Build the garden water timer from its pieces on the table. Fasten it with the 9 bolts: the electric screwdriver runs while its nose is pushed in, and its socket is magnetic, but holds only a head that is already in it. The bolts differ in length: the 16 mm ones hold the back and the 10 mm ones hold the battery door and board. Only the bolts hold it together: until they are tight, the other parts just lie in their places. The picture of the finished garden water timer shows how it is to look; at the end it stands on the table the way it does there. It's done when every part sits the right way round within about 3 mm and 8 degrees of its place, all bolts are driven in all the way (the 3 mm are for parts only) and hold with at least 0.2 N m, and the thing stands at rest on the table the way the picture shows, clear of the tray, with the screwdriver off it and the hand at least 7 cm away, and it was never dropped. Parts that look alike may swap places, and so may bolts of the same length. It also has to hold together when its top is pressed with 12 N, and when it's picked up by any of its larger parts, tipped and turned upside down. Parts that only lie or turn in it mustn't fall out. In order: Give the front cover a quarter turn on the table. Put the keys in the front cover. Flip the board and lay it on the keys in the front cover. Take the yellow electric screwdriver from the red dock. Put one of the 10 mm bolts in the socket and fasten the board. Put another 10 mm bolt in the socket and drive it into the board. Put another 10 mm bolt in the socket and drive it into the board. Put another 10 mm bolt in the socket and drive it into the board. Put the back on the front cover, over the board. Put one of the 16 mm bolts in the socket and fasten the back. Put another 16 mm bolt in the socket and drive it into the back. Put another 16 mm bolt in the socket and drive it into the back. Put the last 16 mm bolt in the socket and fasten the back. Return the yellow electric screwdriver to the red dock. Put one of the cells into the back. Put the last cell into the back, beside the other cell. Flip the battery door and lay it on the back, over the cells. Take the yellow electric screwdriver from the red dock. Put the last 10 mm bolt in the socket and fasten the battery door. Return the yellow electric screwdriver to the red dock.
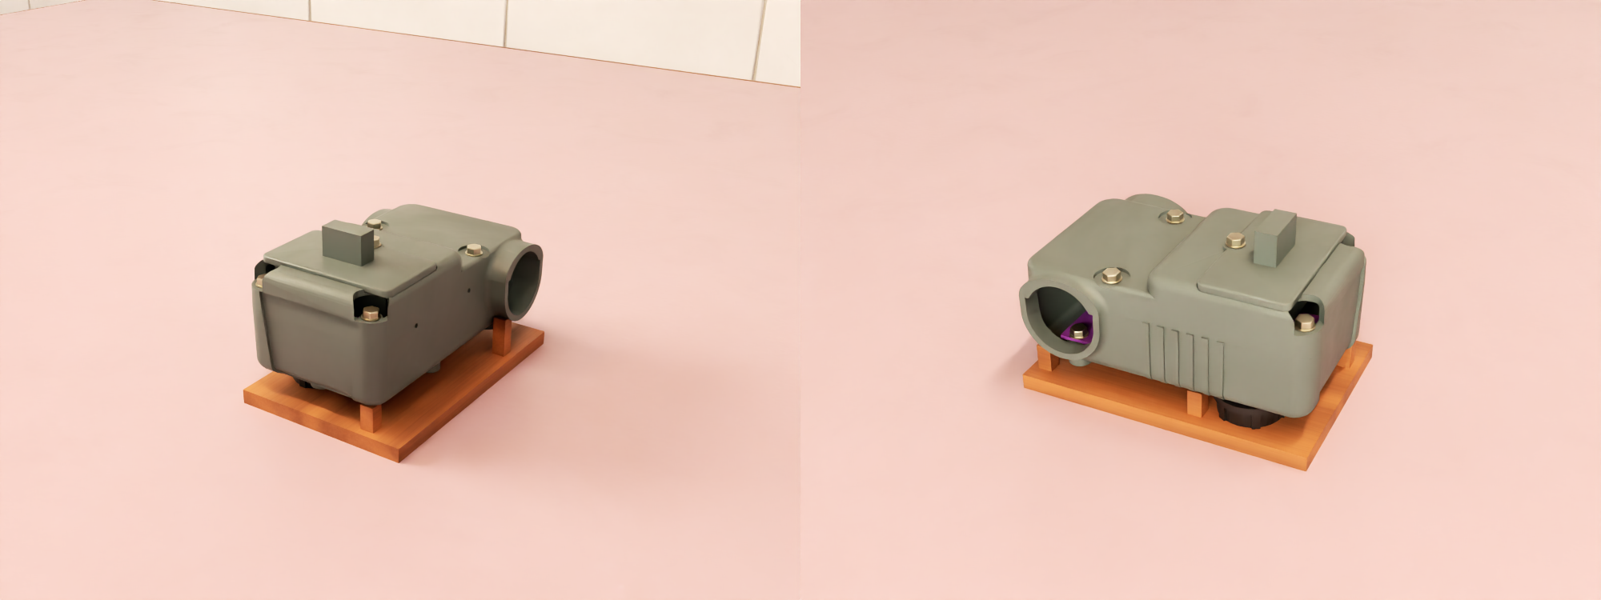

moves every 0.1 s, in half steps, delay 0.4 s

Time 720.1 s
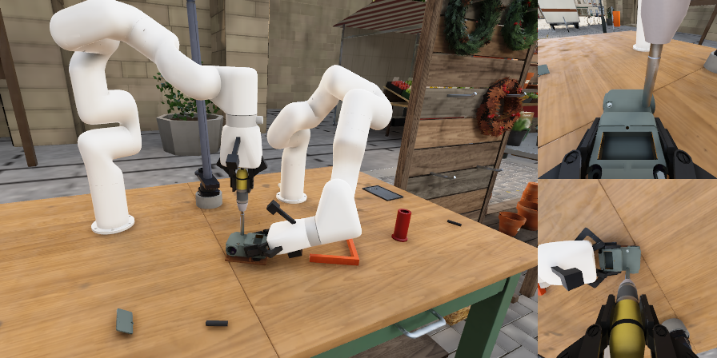C520 R485572432500600501401500514031e387482464 L492613425407534514515500599062e560509483

hold
hold
hold
R500508500
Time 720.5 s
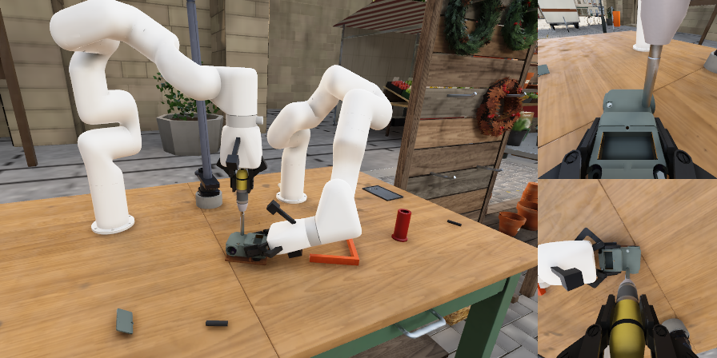C520 R485572432500600501401500515031e388482464 L492613425407534514515500599062e560509483

hold
hold
hold
hold
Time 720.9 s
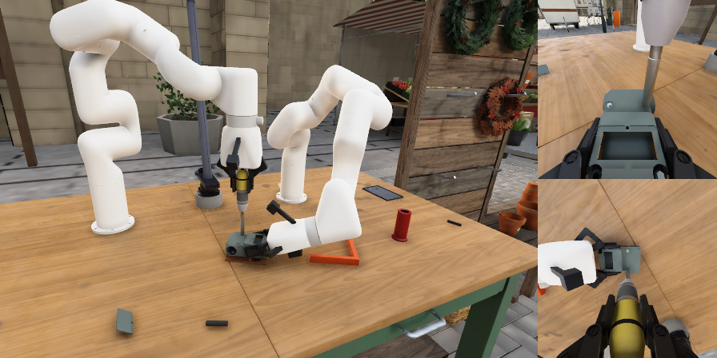C520 R485573432500600501401500514031e388482464 L492613425407534514515500599062e560509483

hold
hold
hold
hold
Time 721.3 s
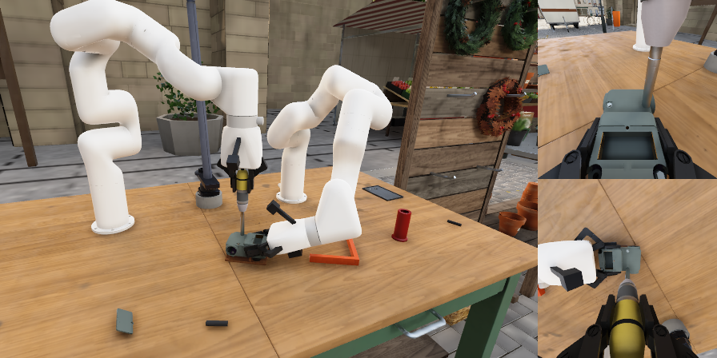C520 R485573432500600501401500514031e388482464 L492613425407534514515500599062e560509483

hold
hold
hold
hold
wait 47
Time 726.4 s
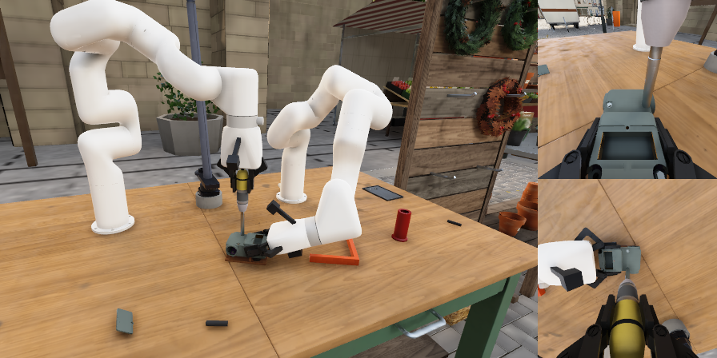C520 R485573432500600501401500514031e388482464 L492613425407534514515500599062e560509483

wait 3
R500504500500498500500
R499498502500492500500
R499492502500492500500
R501486503
R501474503
R502460501 L503502499500500500516
R497450501
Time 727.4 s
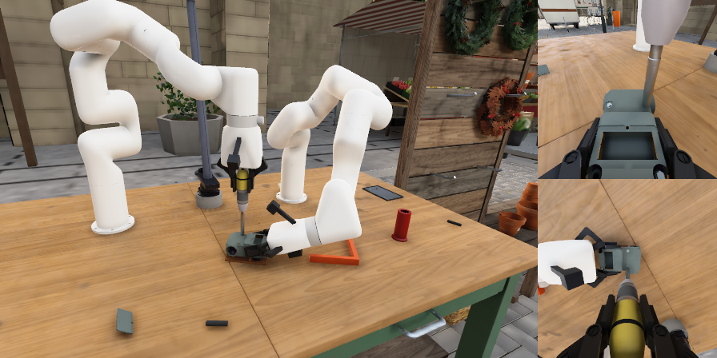C520 R485572432500600501401500512031e388482464 L492613425407534514515500599062e560509483

R491442501
R489438500
R488454497
R493472497
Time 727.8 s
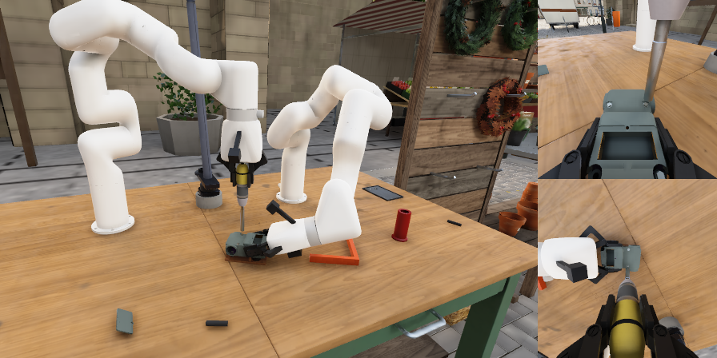C520 R485568432500600501401500510031e386481465 L492613425407534514515500599062e560509483

hold
L510496498
L524494495
L546490489
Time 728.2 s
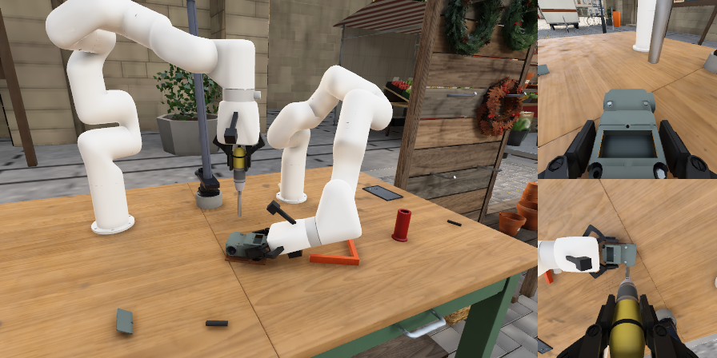C520 R483557432500600501401500511031e383481467 L492613425407533514515500599078e560509483

L559488490
L565482491
L566482493501500498496
L563484511503500497500
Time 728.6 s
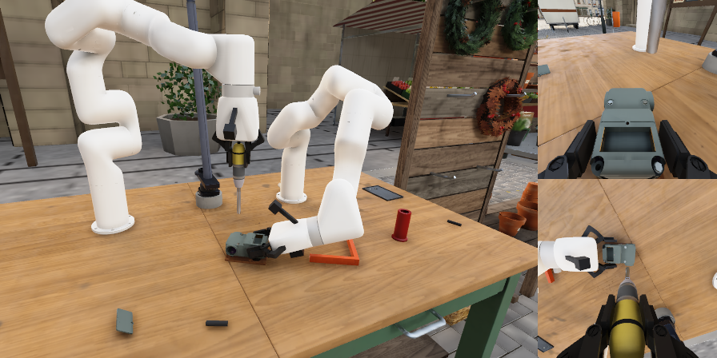C520 R483555432500600501401500511031e383481467 L494612425407534514515500599078e561509484

L566490539506498496492
L566496565510496496500
L563496581514494493495
L565498588517492490500
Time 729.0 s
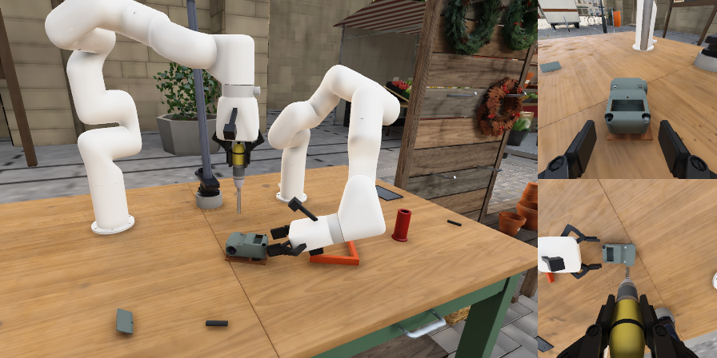C520 R483555432500600501401500511031e383481467 L507609423407534514515500599078e564508486

L563498587520492489495
L565500588524492489500
L570502586526488485496
L565500582527488483500
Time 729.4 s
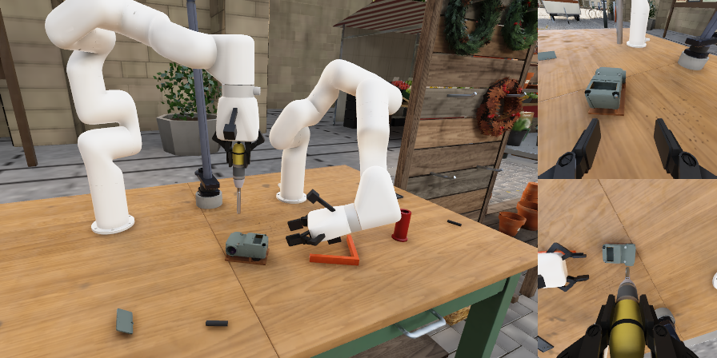C520 R483556432500600501401500511031e383481467 L521607436408537513511492599065e564502494

L564496586529486482496
L564496586532482481500
L565498586535480480496
L569500588538478477500
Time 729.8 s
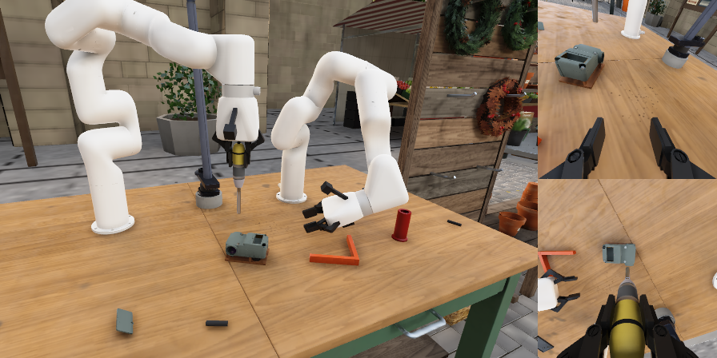C520 R483555432500600501401500511031e383481467 L536607456411544512500473596055e560493506

L565500586538476477496
L564502590539472475500
L564504590540468473496
L563504587540464471500
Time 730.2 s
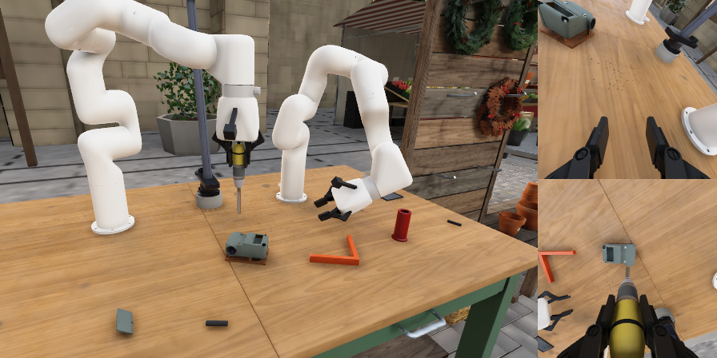C520 R483555432500600501401500511031e383481467 L551607475417554512481453586046e555488514

L565502588543460470496
L565502586543458470500
L566504585542454468496
L569502584543448466500
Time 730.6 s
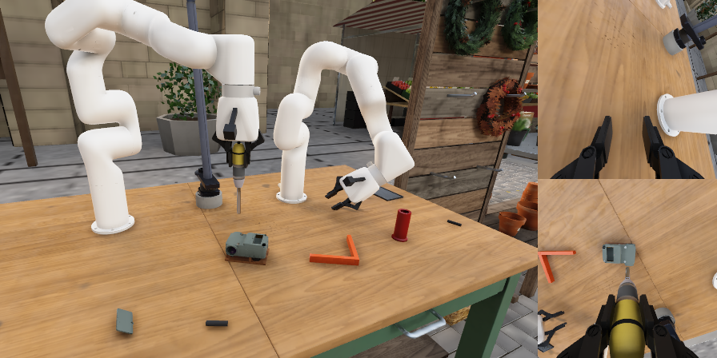C520 R483555432500600501401500511031e383481467 L562607492423563511458438566036e551485520

L570498586541442465496
L570496586538440466500
L574498588539434464496
L570502582535432465500
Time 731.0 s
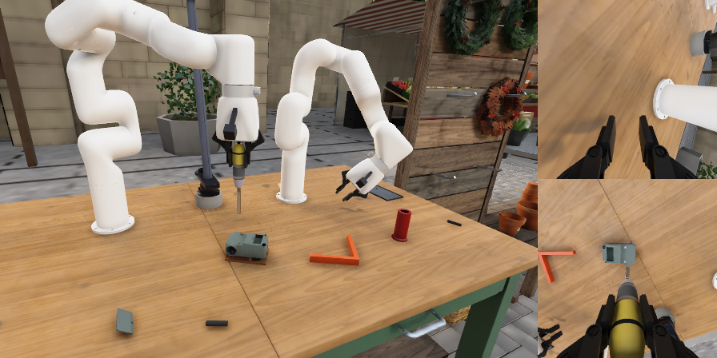C520 R483555432500600501401500511031e383481467 L577608513437577509426437522028e545483528

L568502585531426463496
L562502579528426464500
L564500579526422465497
L562498574519424467500
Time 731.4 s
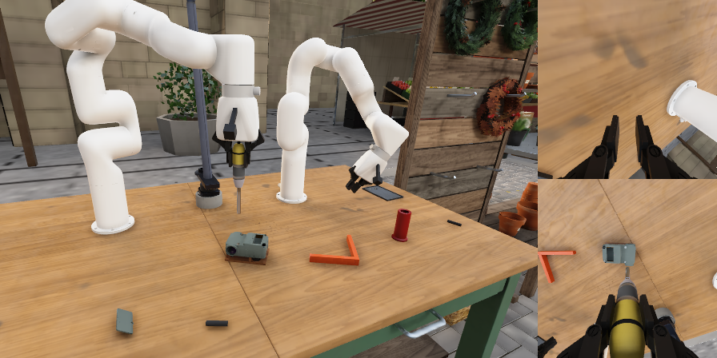C520 R483555432500600501401500511031e383481467 L590607529451587507415454474018e541482531

L559498575514424467500
L547496559510438472500
L533498540506456481500
L518498519503476488500
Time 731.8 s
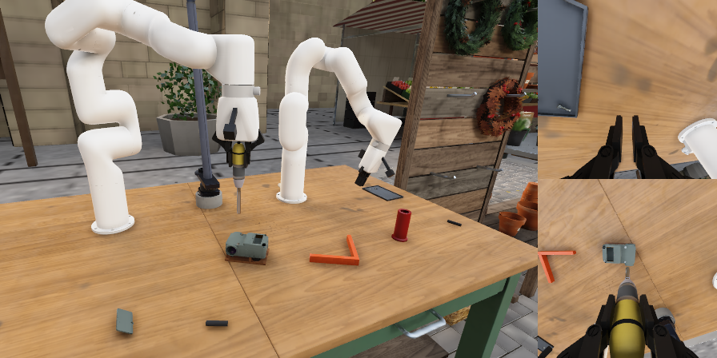C520 R483555432500600501401500511031e383481467 L604608546471595505436484425010e540482534

L508500508502490494503
L502500501501498498503
L501500498500502500503
L501500498500502500495
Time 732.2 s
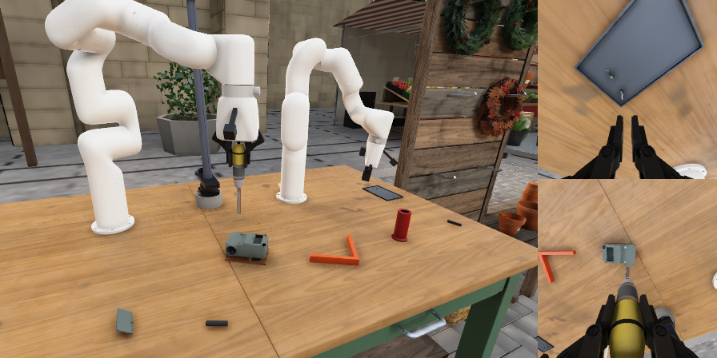C520 R483555432500600501401500511031e383481467 L613607559488599502476499403011e540482536

hold
hold
hold
hold
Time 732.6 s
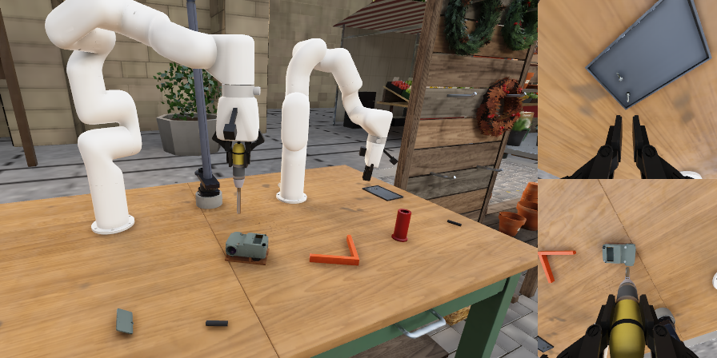C520 R483555432500600501401500511031e383481467 L614607561490599503480500402014e540482536

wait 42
L503506499503500508500
L503514497507500518500
L502514494510502524500
L501510498508502521500
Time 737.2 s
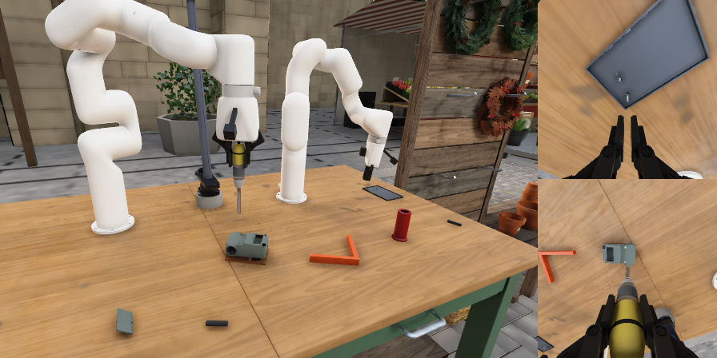C520 R483555432500600501401500511031e383481467 L614607560490599503479500402009e540482536

L503508499507502518500
L502510501507500518500
L504510502507500518500
L503512499506502518500
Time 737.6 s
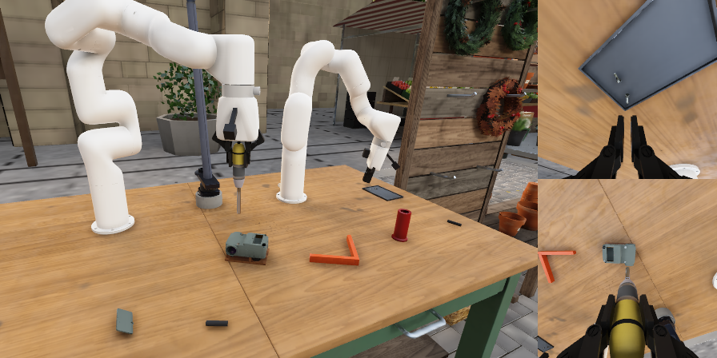C520 R483555432500600501401500511031e383481467 L615609560478597508479503402008e547483535

L503512499506502516500
L503512499506500516500
L502512496506500516500
L502512501505500513500
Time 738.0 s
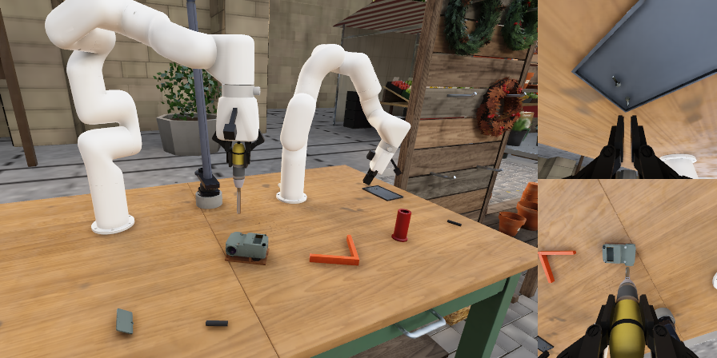C520 R483555432500600501401500511031e383481467 L615611560465593512478505403009e556486532

L503514499503502508500
L500514500
hold
hold
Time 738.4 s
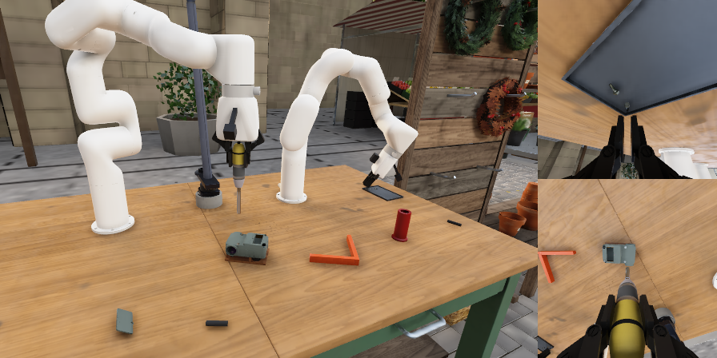C520 R483555432500600501401500511031e383481467 L616614560455588517477506403009e564490530

L500500500500500500503
L500500500500500500503
L500500500500500500503
L500500500500500500495
hold
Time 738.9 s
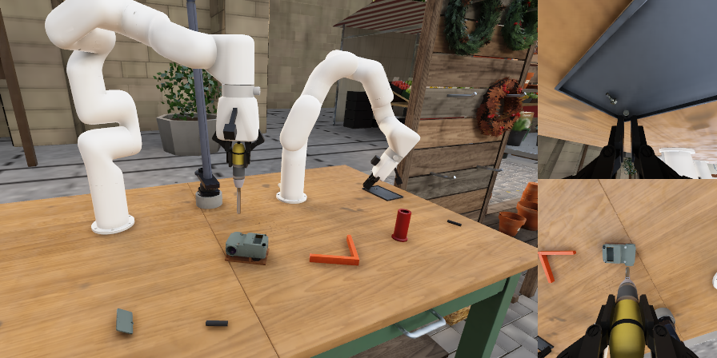C520 R483555432500600501401500511031e383481467 L616616559453586518476507403008e567492529

hold
hold
hold
hold
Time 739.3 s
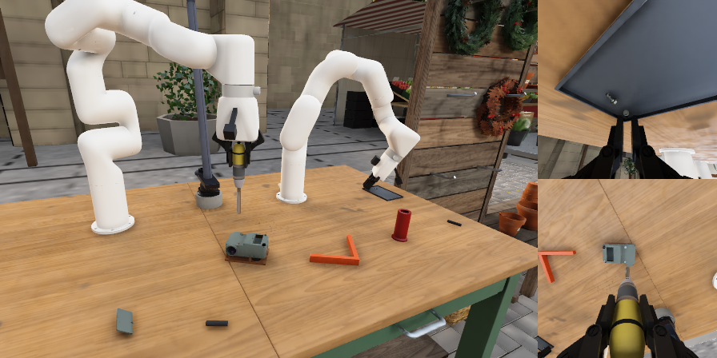C520 R483555432500600501401500511031e383481467 L616616559453586518476507403006e567492529

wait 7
L502500501
L506500501499500497500
L512500498498500495500
L512500498498500495500
L510500498498500495500
L510502496501500494500
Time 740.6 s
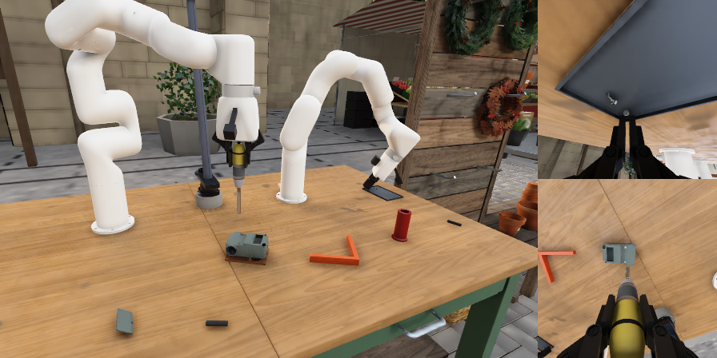C520 R483555432500600501401500511031e383481467 L616616559453586518476507403004e568492529

L510502496500500496500
L510502496498500495500
L511500500497500492500
L505502498497500486500
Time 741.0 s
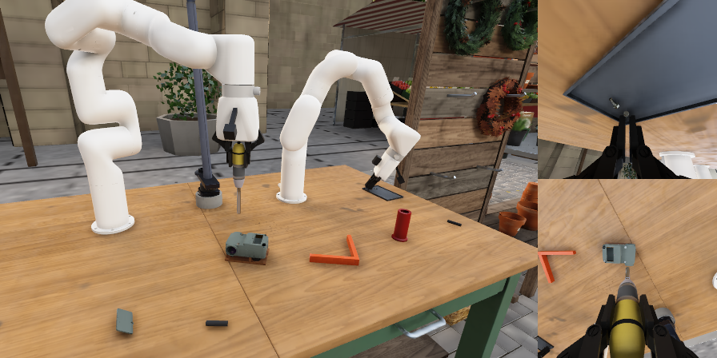C520 R483555432500600501401500511031e383481467 L618616559456588516476506403004e567492529

L502502501498500480500
L497504501497500477500
L497502501495500476500
L496502500493500475500
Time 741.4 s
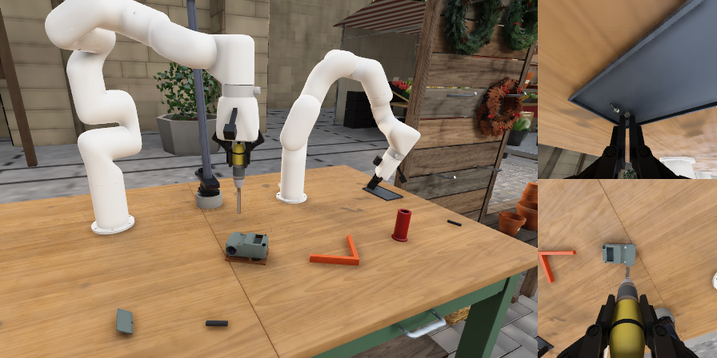C520 R483555432500600501401500511031e383481467 L621617558461591516476506403004e567491530

L497502503494500478500
L497502501496500483500
L497502501497500486500
L499500502497500486500
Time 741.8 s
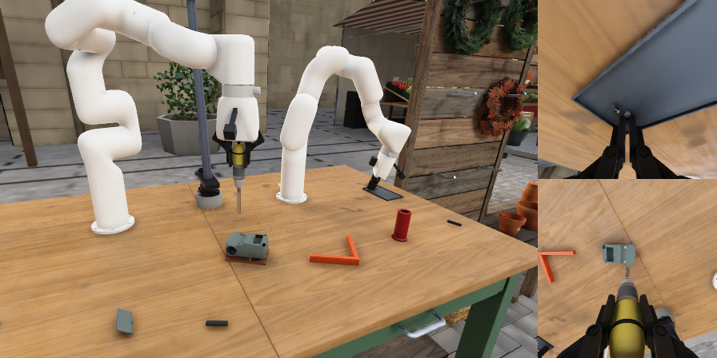C520 R483555432500600501401500511031e383481467 L620617559476596513478508403004e560488531

L499502502497500486500
L497502501496500483500
L497502501496500483500
L500502500498500490500
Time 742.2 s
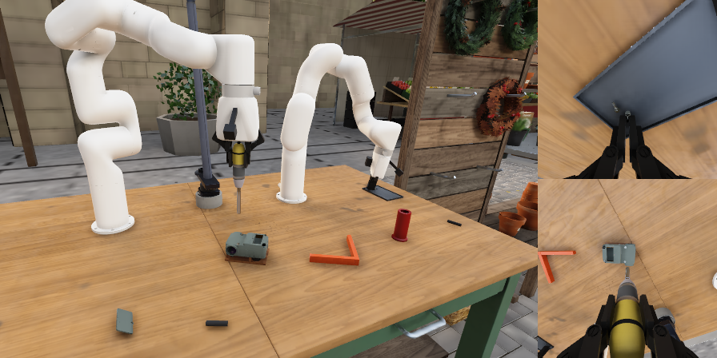C520 R483555432500600501401500511031e383481467 L620617559488599510479508403004e554485533

L503502497498500495500
L503504499
hold
hold
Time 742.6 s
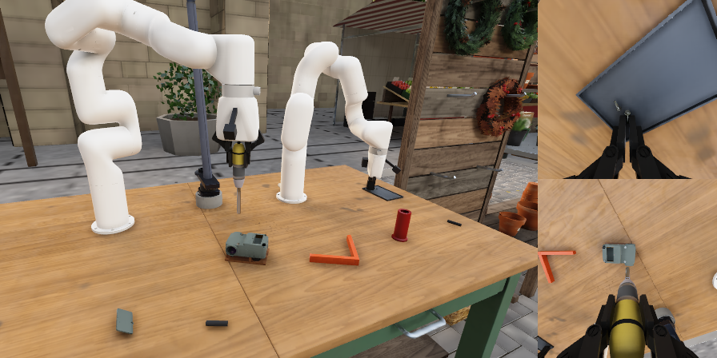C520 R483555432500600501401500511031e383481467 L620618559499600508479508402004e550484534

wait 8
L500502500500500500495
hold
hold
hold
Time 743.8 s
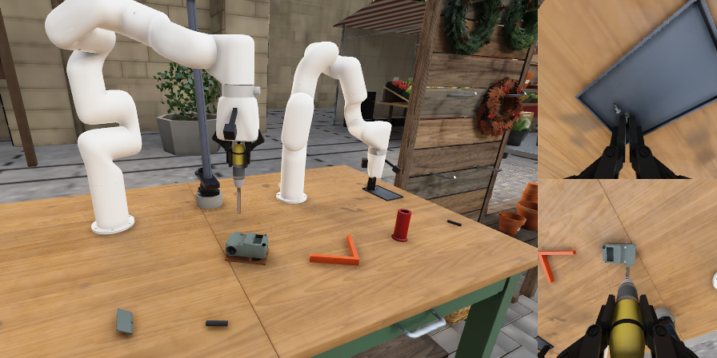C520 R483555432500600501401500511031e383481467 L620618559500600507479507402004e550484534

hold
hold
hold
hold
hold
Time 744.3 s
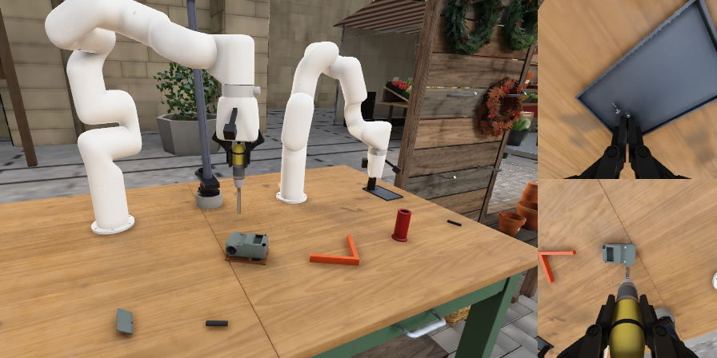C520 R483555432500600501401500511031e383481467 L620618559500600507479507402002e550484534

hold
hold
hold
hold
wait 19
